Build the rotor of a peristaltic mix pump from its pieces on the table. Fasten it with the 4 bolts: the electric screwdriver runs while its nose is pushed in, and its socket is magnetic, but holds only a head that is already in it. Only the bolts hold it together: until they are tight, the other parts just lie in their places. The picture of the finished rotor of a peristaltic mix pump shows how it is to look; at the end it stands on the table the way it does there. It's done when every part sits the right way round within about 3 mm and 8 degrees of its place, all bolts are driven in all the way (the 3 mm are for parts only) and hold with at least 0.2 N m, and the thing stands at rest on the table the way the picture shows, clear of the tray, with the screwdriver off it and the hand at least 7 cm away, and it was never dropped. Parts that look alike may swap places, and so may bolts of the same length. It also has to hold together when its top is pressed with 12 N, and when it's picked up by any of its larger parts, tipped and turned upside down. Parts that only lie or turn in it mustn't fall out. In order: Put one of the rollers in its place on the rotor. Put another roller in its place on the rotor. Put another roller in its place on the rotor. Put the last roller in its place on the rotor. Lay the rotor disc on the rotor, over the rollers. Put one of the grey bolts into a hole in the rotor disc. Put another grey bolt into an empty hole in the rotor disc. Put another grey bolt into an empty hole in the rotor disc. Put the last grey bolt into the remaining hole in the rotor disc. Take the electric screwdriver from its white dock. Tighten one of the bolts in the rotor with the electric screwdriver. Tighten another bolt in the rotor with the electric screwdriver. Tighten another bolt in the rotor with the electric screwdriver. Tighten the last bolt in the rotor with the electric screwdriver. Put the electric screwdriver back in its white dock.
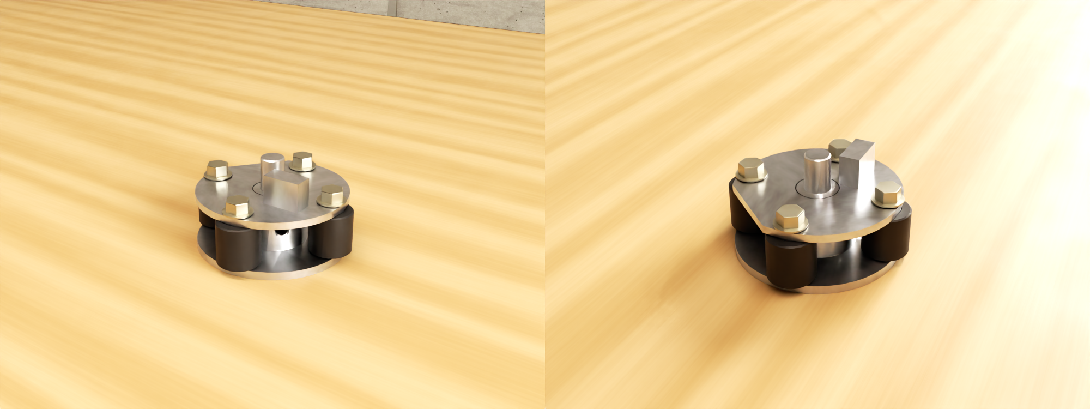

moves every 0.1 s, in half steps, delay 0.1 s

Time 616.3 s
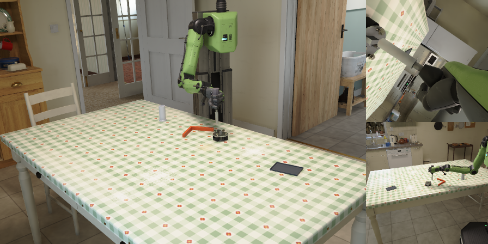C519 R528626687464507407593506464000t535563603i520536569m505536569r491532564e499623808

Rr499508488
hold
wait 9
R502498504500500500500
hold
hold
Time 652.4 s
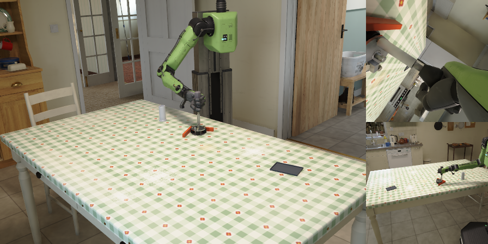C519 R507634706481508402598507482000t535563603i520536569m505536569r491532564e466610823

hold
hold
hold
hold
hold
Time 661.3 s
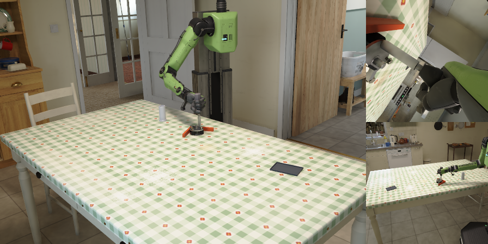C519 R507636705479509403598505479000t535563603i520536569m505536569r491532564e469612823

R503498497
R503496494500502503500
R497498483501504501500
R492498473500506500500
R489498468499508501500m500508489r499509489
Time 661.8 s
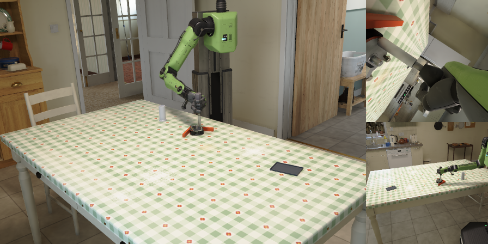C519 R507635703476509403597507476000t535563603i520536569m506535569r491532564e470613821

R489498473i501510487
R494498492
R500498508500498500500
R502498518500496500500
R503498523501494499500
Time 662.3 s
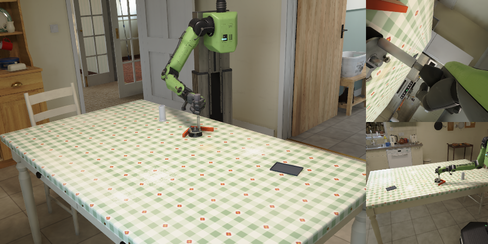C519 R505635698473508404596507473000t535563603i520536569m506536569r491532564e472613818

R502498524501494499500
R501498523503494500500
R502498521503494500500
R503498523503494500500r499508488
R503498523503494500500
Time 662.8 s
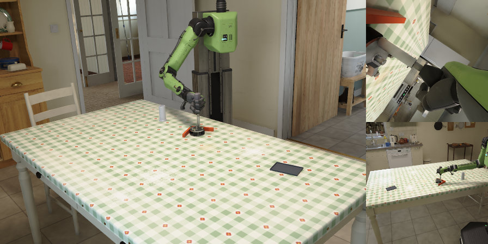C519 R506635703478508403597507478000t535563603i520536569m506536569r491532564e469612821

R503498520503494500500
R502498513m500508490
hold
Ri501510488
hold
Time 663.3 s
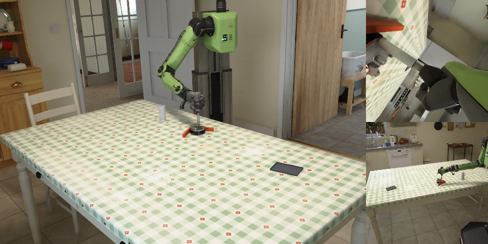C519 R507635706481508402598507482000t535563603i520536569m506536569r491532564e467610823

hold
hold
hold
hold
hold
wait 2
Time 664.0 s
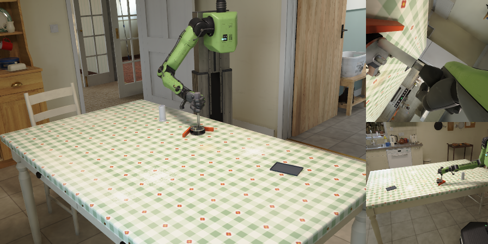C519 R507635706481508402598507482000t535563603i520536569m506536569r491532564e467610823

hold
hold
hold
hold
hold
hold
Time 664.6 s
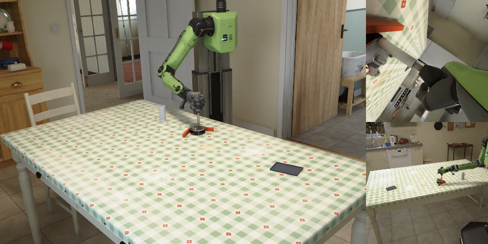C519 R507635706481508402598507482000t535563603i520536569m506536569r491532564e467610823

hold
Rm499508489
hold
hold
hold
Rm500508489
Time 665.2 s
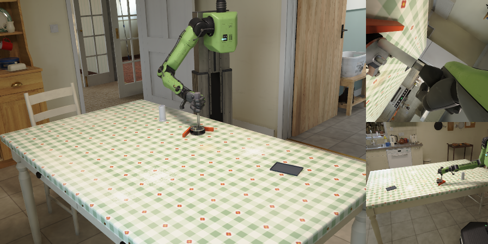C519 R507635706481508402598507482000t535563603i520536569m505536569r491532564e467610823

hold
Rr500509489
hold
Rm501508489
hold
hold
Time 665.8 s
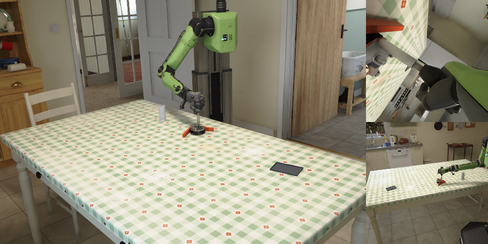C519 R507635706481508402598507482000t535563603i520536569m506536569r491532564e467610823

hold
hold
hold
Rr499508488
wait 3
Rm500507489
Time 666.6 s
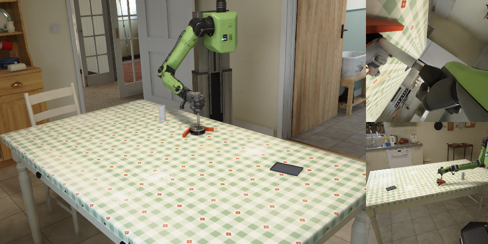C519 R507635706481508402598507482000t535563603i520536569m506536569r491532564e466610823

Ri501509487
hold
R500500503
R499504501
R497510497503502500500e507506498
R496514496
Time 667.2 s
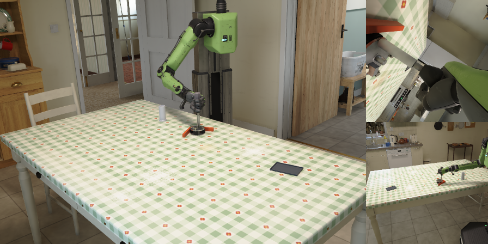C519 R507636706481508402598507482000t535563603i520536569m506536569r491532564e466611823

R494516497501502499500
R494516497501502501500m499508489
hold
Rr500508488
hold
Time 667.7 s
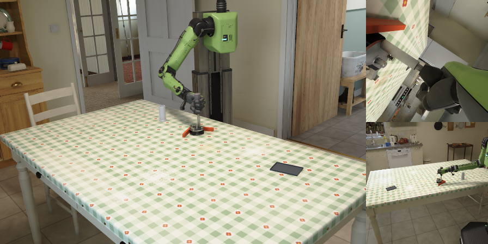C519 R507637705479509403598506480000t535563603i520537570m505536569r491532564e468612823

R496512502501500501500
Rm501507488
Ri502509487
hold
hold
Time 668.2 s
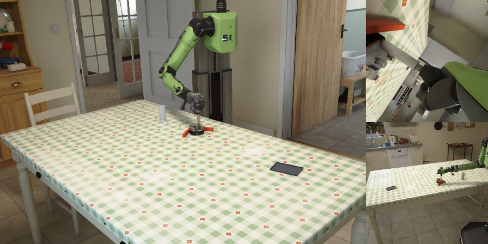C519 R507637705479509403598506480000t535563603i520537570m505536569r491532564e468612823

hold
hold
Rm500508489
hold
hold
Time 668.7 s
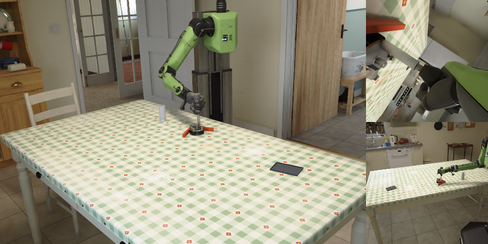C519 R507637705479509403598506480000t535563603i520537570m505536569r491532564e468612823

hold
hold
hold
hold
hold
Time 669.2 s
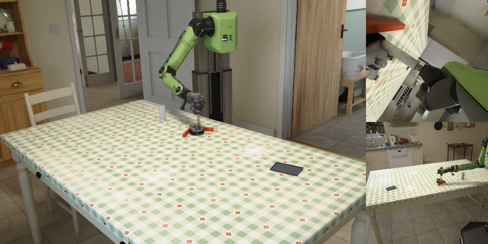C519 R507637705479509403598506480000t535563603i520537570m505536569r491532564e468612823

Ri501509486
hold
hold
hold
hold
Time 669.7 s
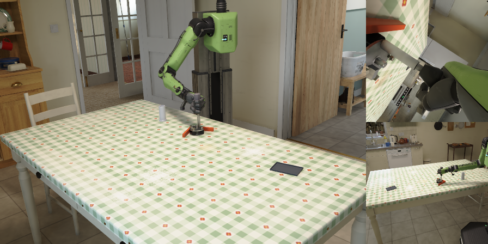C519 R507637705479509403598506480000t535563603i520536569m505536569r491532564e468612823

hold
hold
hold
hold
hold
hold
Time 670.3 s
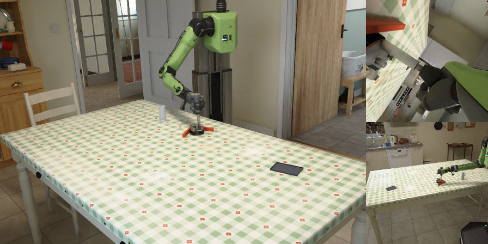C519 R507637705479509403598506480000t535563603i520536569m505536569r491532564e468612823

hold
hold
hold
hold
hold
hold
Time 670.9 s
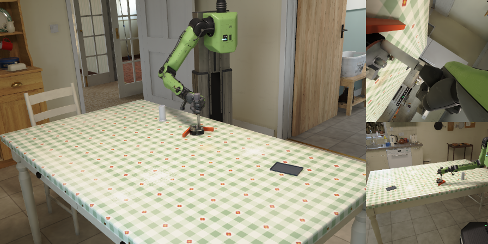C519 R507637705479509403598506480000t535563603i520536569m505536569r491532564e468612823

hold
hold
hold
hold
hold
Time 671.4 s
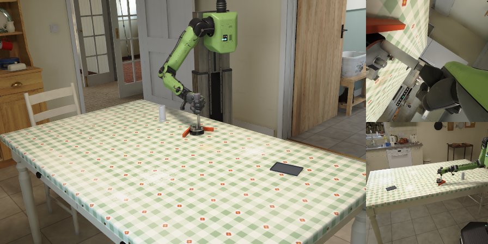C519 R507637705479509403598506480000t535563603i520536569m505536569r491532564e468612823

hold
hold
hold
hold
Rm501508490
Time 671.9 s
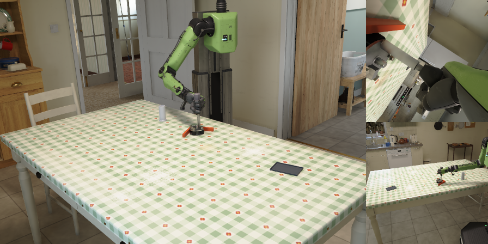C519 R507637705479509403598506480000t535563603i520536569m505536569r491532564e468612823

R500508506r499508488
R512498508499498504500
R517492508497496503500
R513496507
R509496508
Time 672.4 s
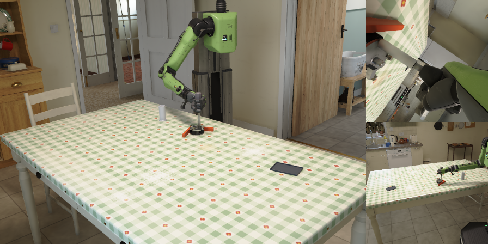C519 R508635706480507402598508481000t535563603i520536569m506536569r491532564e468612823

R507486510501496499500m500508489
R509478511
R507480510501496499500i501510487
hold
R502496504503500497500
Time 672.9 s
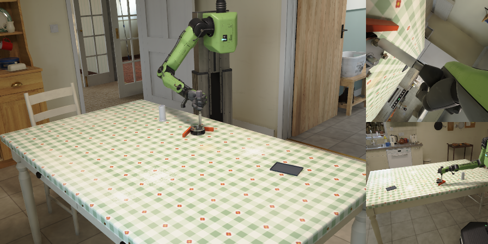C519 R510633707483506402598508483000t535563603i520536569m506536569r491532564e466611824

R500500500
hold
hold
hold
hold
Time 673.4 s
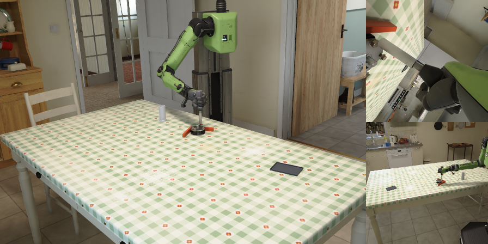C519 R510633708483507402598507483000t535563603i520536569m506536569r491532564e466610824

Rr500509488
hold
Rm499508489
hold
Ri502510487
hold
Rm500508489
hold
hold
hold
hold
hold
Ri501510488
hold
hold
hold
hold
Rm501508489
hold
hold
Rr499508488
hold
Rm500508489
hold
hold
hold
hold
hold
Rm499508489
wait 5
Rr499509489
hold
Rm500508489
hold
hold
hold
Rm501507489
hold
hold
Rr500508488
hold
hold
hold
Rm500508489
hold
hold
hold
hold
Rm499507489
Rr499508488
R500496500
R500490494500502500500
R501486484501506501500
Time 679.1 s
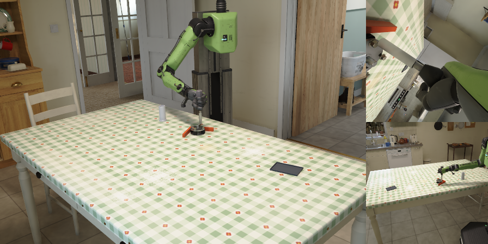C519 R510633707483507402598507483000t535563603i520536569m505536569r491532564e466610824

R502490466501514501500
R504498452503518500500
R504500452503516500500m500508489
R505500463503512500500
R501500482
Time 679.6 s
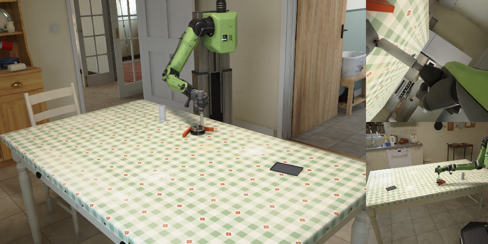C519 R510631698471507404596508472000t535563603i520536569m505536569r491532564e475615818

hold
hold
hold
Rm501508489
hold
hold
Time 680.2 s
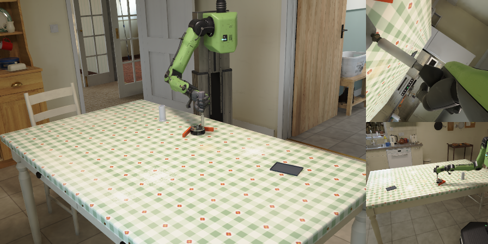C519 R510631695469507405595508469000t535563603i520536569m505536569r491532564e477616816

hold
hold
hold
Ri501510487
Rm500508489
hold
hold
hold
hold
hold
Rm499508489
hold
hold
hold
hold
Rm500508489
hold
Rr500508488
hold
hold
Rm501508489
hold
hold
hold
Ri502509487
hold
Rm500508489
hold
hold
hold
hold
Rm499508489
hold
Rr499508488
hold
hold
Ri501510487
Rm500508489
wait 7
Ri501510488
Rm501508489
hold
hold
hold
hold
Rm500508489
hold
hold
R500500503501500499500
R499504501
R499506501
R497506500
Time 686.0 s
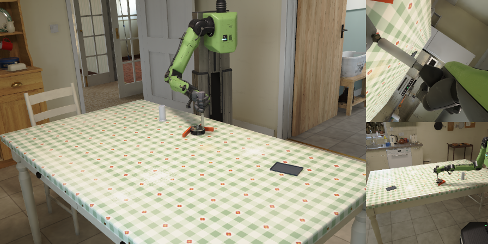C519 R510632695469508405595507469000t535563603i520536569m506536569r491532564e477617816

R497506500
R496510502503502500500
R497514500m499508489
R499516499
R499516499
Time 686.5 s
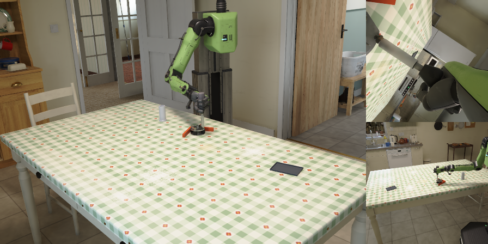C519 R510633695468509406595507469000t535563603i520536569m505536569r491532564e478617816

Rm500508489
hold
hold
hold
hold
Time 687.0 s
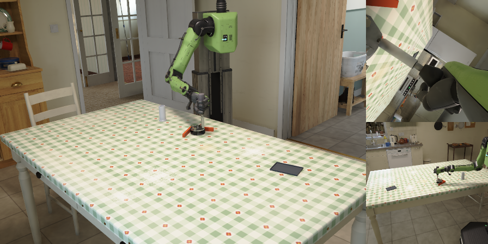C519 R510635695468509406595507468000t535563603i520537569m505536569r491532564e478617816

hold
Rm501508489
hold
hold
Rr500509488
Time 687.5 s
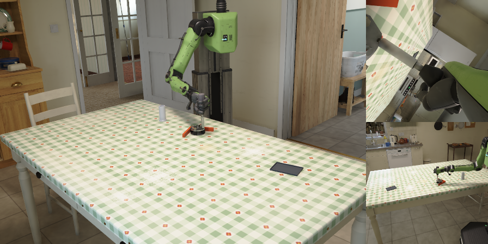C519 R510634695468509406595507468000t535563603i520537569m506536569r491532564e478617816

Ri502509487
hold
hold
hold
Rm500508489
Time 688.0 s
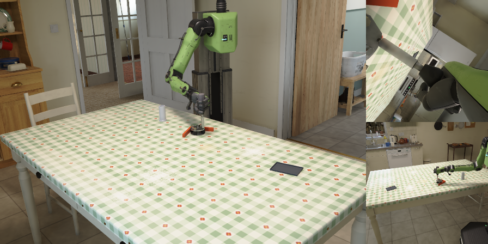C519 R510634695468509406595507468000t535563603i520536569m506536569r491532564e478617816

hold
hold
hold
hold
hold
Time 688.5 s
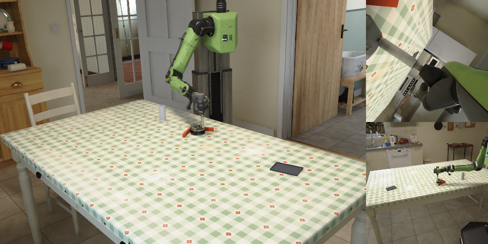C519 R510634695468509406595507468000t535563603i520536569m506536569r491532564e478617816

hold
hold
hold
hold
hold
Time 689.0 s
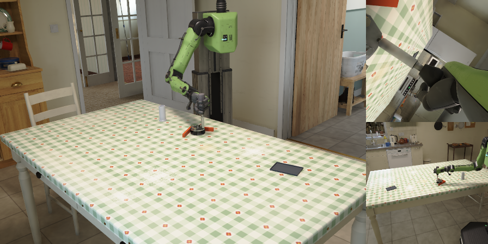C519 R510634695468509406595507468000t535563603i520536569m506536569r491532564e478617816

hold
Rm499508489
Ri501510488
hold
hold
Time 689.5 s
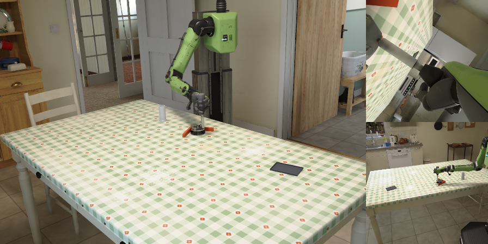C519 R510634695468509406595507468000t535563603i520536569m505536569r491532564e478617816

Rm500508489r499508488
hold
hold
hold
hold
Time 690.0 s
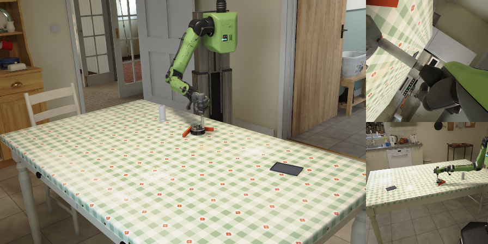C519 R510634695468509406595507468000t535563603i520536569m505536569r491532564e478617816

hold
Rm501508489
hold
hold
R501504499
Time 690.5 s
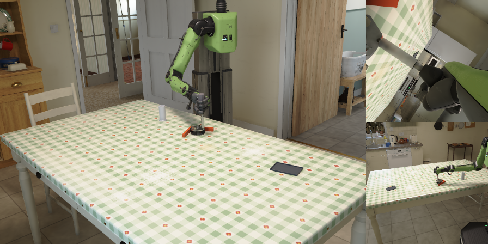C519 R510634695468509406595507468000t535563603i520536569m506536569r491532564e478617816

R504498501
R507496507499498501500
R514496514500496500500
R522496521500496500500
R525496526501496499500
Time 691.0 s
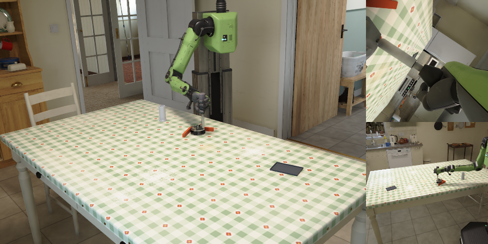C519 R511634696469508405595507470000t535563603i520537569m506536569r491532564e478617817

R525498529501496499500m500508489
R522498529501496499500
R518498525
R507498515503498500500r500509489
R502498510
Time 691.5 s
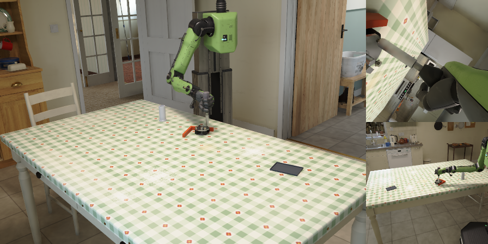C519 R518634702472508404596507472000t535563603i520537569m506536569r491532564e480619821

hold
hold
hold
Ri501509487
hold
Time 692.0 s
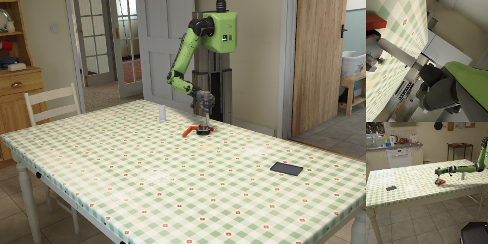C519 R518634702472507404596507473000t535563603i520537569m506536569r491532564e480620821

hold
hold
Rr499509488
hold
hold
